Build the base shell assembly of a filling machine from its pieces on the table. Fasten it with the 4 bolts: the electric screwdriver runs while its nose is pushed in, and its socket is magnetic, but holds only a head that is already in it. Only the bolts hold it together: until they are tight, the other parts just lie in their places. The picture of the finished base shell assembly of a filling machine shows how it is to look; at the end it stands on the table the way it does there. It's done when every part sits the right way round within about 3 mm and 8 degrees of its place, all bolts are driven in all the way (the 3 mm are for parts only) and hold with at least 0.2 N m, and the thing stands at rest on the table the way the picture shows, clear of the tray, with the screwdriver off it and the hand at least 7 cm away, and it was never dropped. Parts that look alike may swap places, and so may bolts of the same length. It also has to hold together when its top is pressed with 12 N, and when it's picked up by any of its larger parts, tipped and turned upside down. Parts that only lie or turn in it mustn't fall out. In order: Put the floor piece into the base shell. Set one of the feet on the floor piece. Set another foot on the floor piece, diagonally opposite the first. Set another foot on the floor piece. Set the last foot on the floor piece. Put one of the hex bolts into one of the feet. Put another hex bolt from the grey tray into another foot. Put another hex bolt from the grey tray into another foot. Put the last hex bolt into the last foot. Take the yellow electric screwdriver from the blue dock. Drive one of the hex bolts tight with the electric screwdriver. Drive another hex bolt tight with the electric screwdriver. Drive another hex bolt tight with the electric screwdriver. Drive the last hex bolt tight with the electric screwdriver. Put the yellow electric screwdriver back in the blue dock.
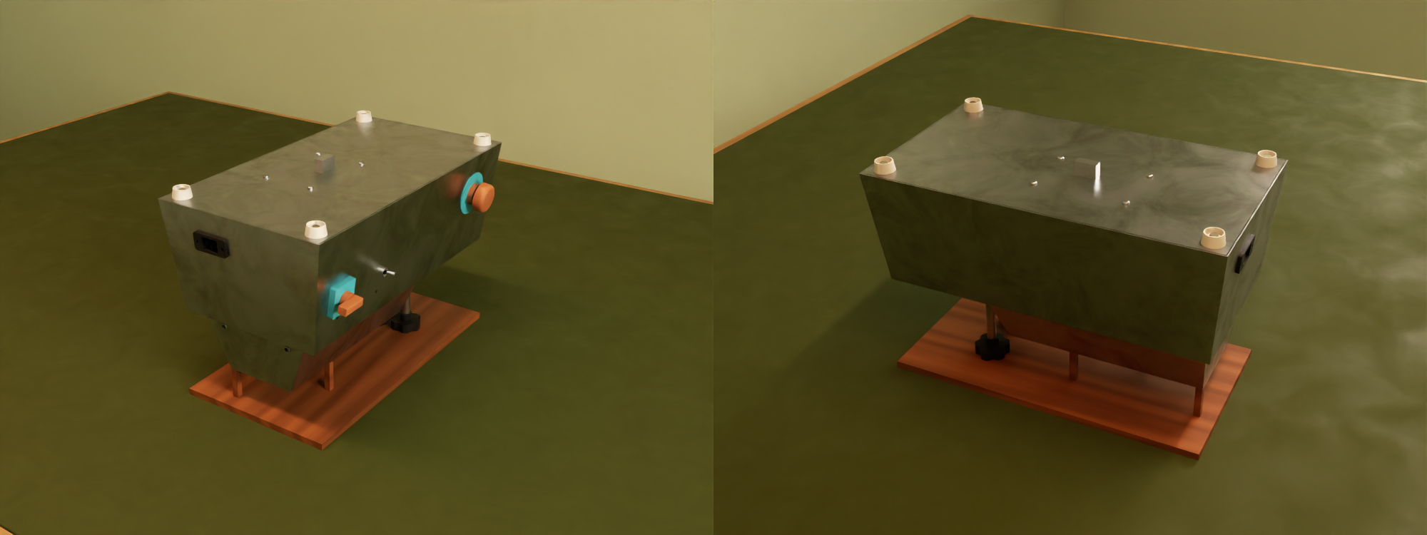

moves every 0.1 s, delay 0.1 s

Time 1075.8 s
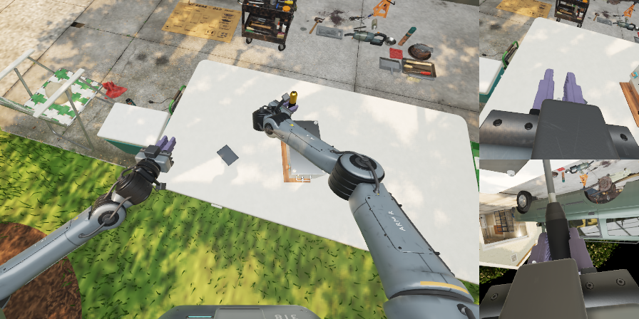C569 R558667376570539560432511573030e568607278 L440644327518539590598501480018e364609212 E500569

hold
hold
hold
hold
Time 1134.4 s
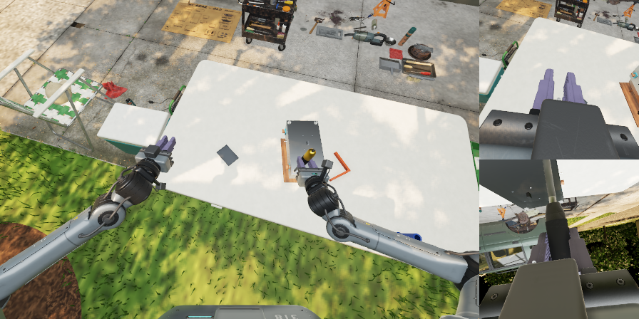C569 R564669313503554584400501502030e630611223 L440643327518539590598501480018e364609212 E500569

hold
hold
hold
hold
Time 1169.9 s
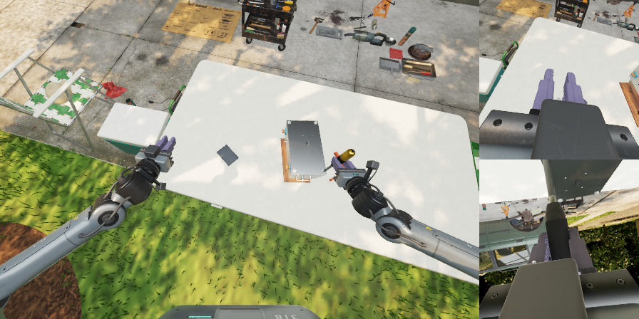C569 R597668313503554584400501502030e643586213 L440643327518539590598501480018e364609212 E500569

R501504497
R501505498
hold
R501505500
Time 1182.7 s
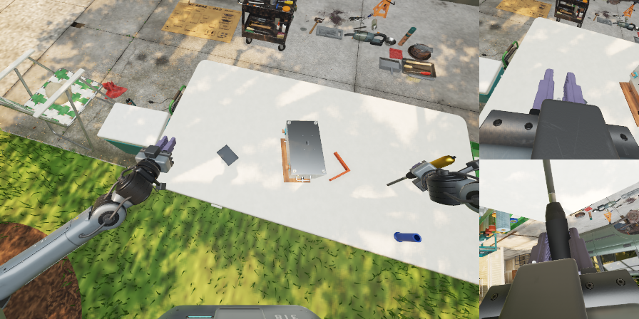C569 R660654297553572545435501576030e645557208 L440644327518539590598501480018e365609212 E500569

R539512460499523497500
R535513458499523496500
R532514457499522495500
R530515455500521494500
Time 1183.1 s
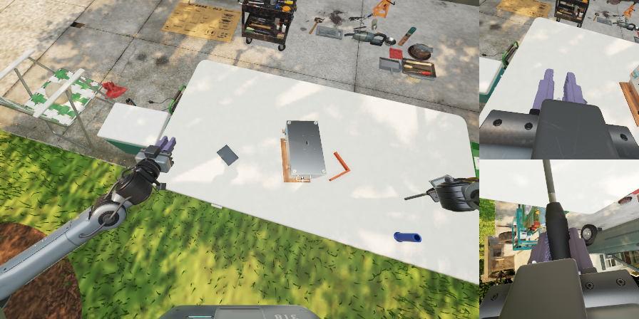C569 R680659279569570519469504595030e645560208 L440644327518539590598501480018e365609212 E500569

R529516453500520494500
R526518454500519494500
R522520456501518493500
R519523457501517493500
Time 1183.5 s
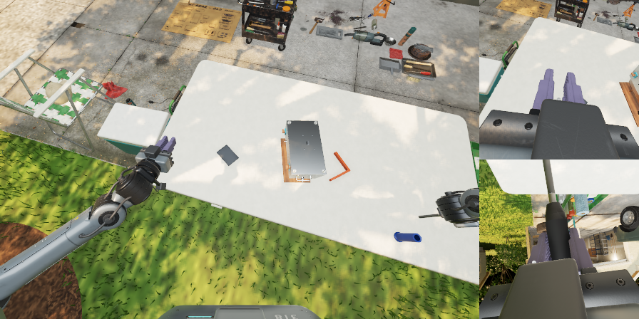C569 R692666259577564497500505600030e646566209 L440644327518539590598501480018e365609212 E500569

R517526459500515494500
R514529468500512494500
R509531478500509495500
R504527489501506497500
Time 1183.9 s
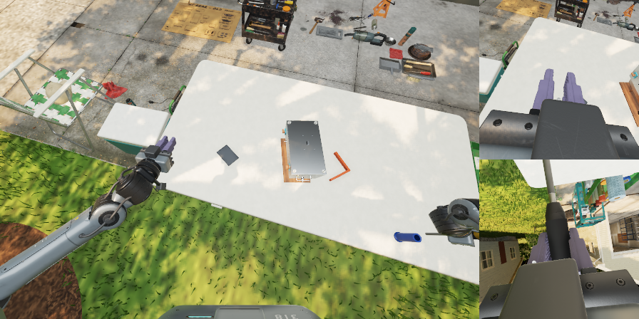C569 R699675244580557481521503598030e645577210 L440644327518539590598501480018e365609212 E500569

R501521496
R500512500
hold
hold
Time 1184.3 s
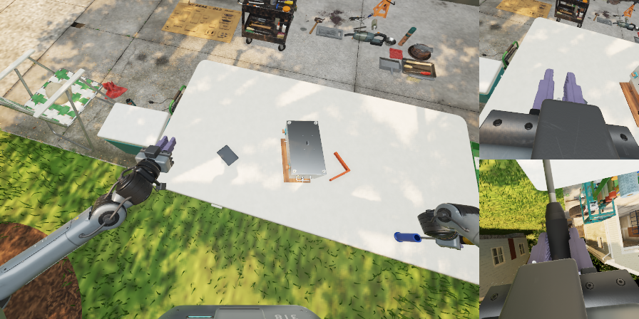C569 R701687239581554476528501596030e643586211 L440644327518539590598501480018e365609212 E500569

hold
hold
R500499500499500500500
hold
hold
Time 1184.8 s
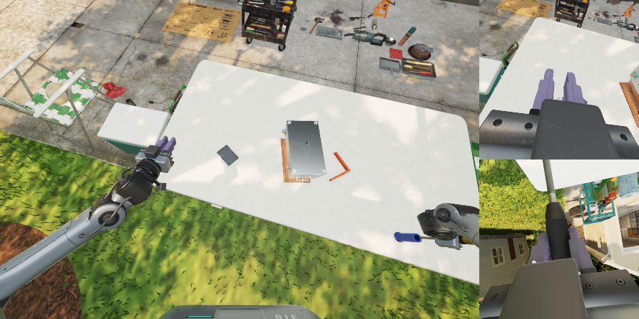C569 R701687239580554476528501596030e643586211 L440644327518539590598501480018e365609212 E500569

hold
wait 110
R500504500
R500512499
R499520499
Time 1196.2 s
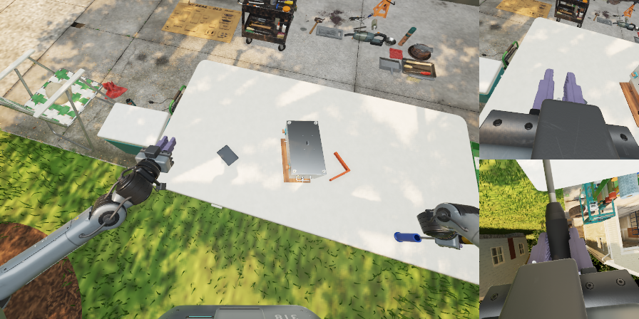C569 R701687239580554475528502596030e643586211 L440644327518539590598501480018e365609212 E500569

R499523500
R500524500
R501524500
R500524500
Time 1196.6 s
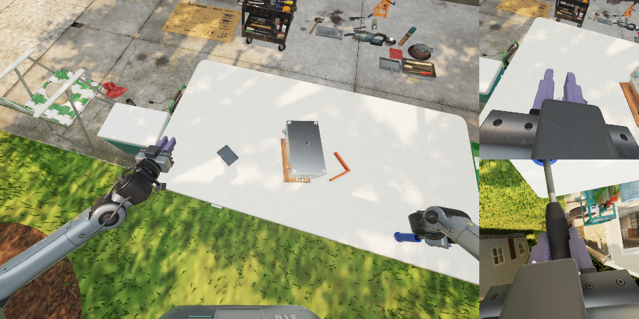C569 R701697239580554475528502596030e640594213 L440644327518539590598501480018e365609212 E500569

R499524500
R499521500
R499516500
R500512501
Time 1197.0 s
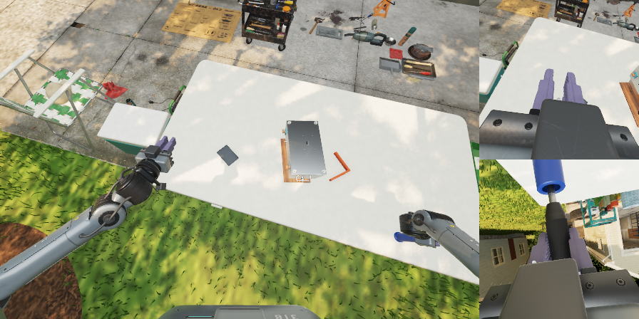C569 R701707239580554475528502596030e637603215 L440644327518539590598501480018e365609212 E500569

R501511501
R500511501
R500511500
R500507500
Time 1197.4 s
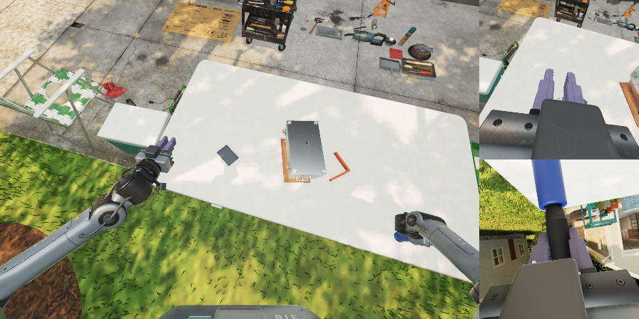C569 R701714239580554475528502596030e634608216 L440644327518539590598501480018e365609212 E500569

R501504500
hold
hold
hold
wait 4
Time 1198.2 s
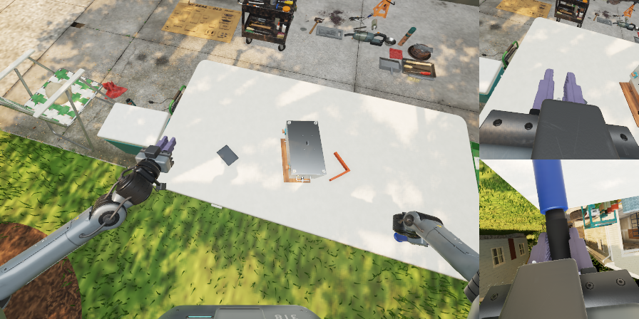C569 R700715239580554475528503596030e633609217 L440644327518539590598501480018e365609212 E500569

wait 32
R501505499501499500530
hold
hold
hold
hold
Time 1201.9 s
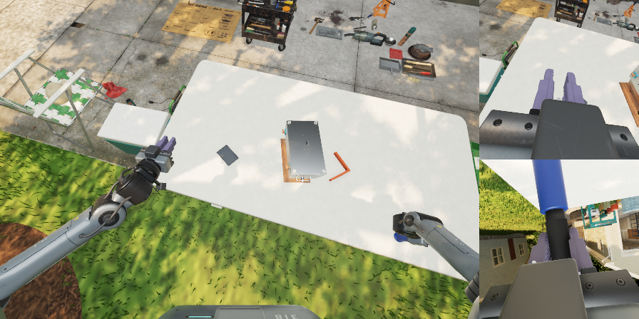C569 R700715239580554475528502596030e633609216 L440644327518539590598501480018e365609212 E500569

R501502500
hold
hold
R495499501
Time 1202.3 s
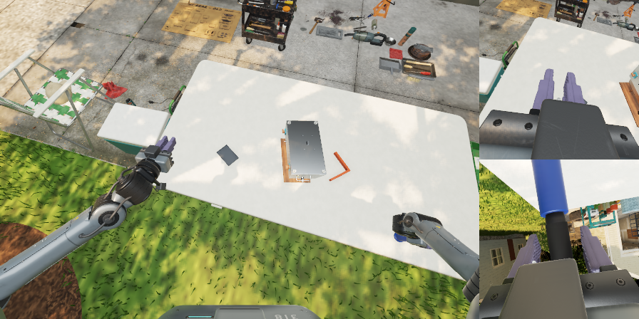C569 R701715239581554476528502596060e633610217 L440644327518539590598501480018e364609212 E500569

R488498503
R480496505
R474495507
R474494507
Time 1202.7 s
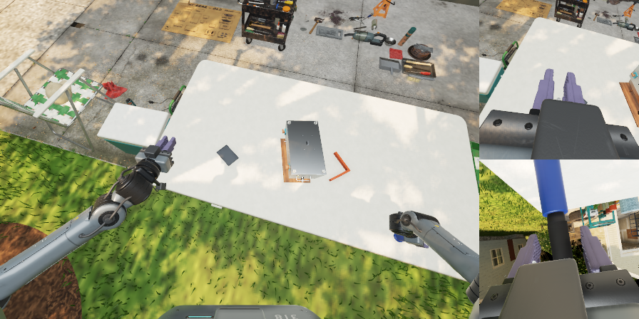C569 R696715240581554476527502596060e634608216 L440644327518539590598501480018e364609212 E500569

R480494506
R485489505
R486481504
R487473504
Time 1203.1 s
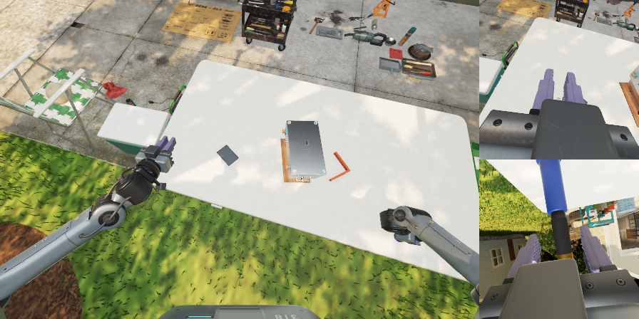C569 R686711243581554476527502596060e635607215 L440644327518539590598501480018e365609212 E500569

R487467503500501500500e508486499
R489468503
R493475503
R497485500
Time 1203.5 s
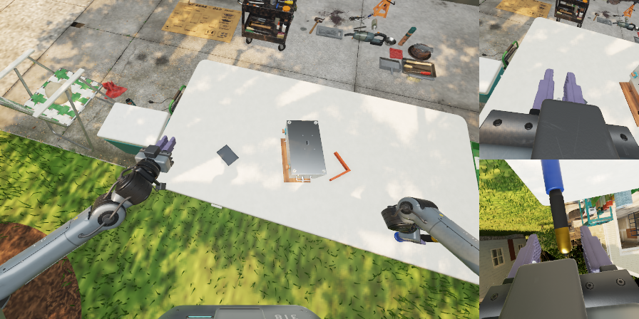C569 R680697245580555476528501596060e638600214 L440643327518539590598501480018e364609212 E500569

hold
hold
hold
hold
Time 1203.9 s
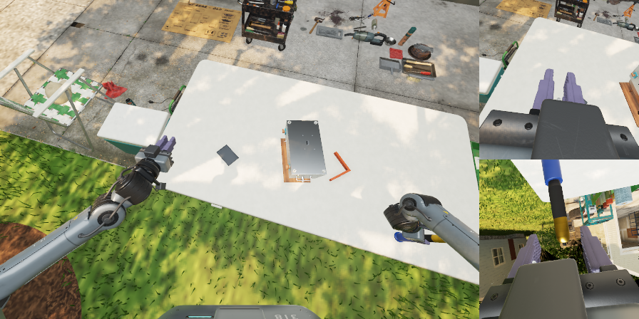C569 R679693245580554476528501596060e639599213 L440643327518539590598501480018e364609212 E500569

hold
hold
hold
hold
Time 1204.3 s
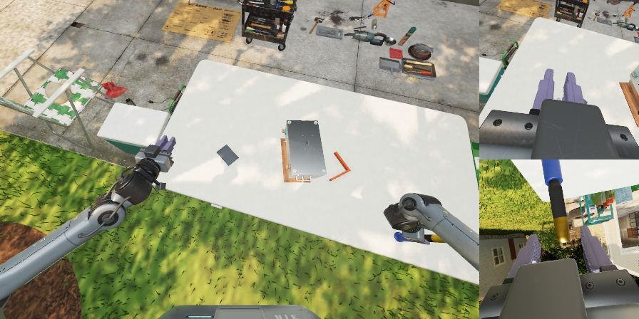C569 R680693245580554476528502596060e639599213 L440643327518539590598501480018e364609212 E500569

hold
hold
hold
hold
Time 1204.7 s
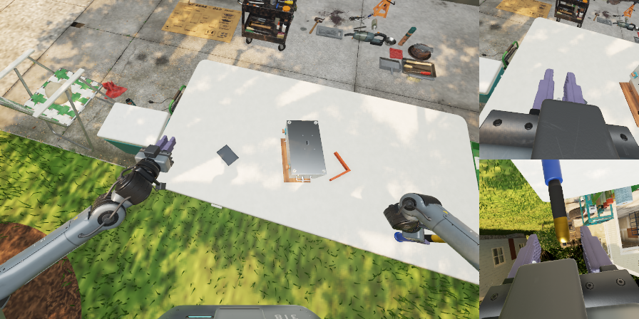C569 R680694245580554476528502596060e639599213 L440643327518539590598501480018e364609212 E500569

done
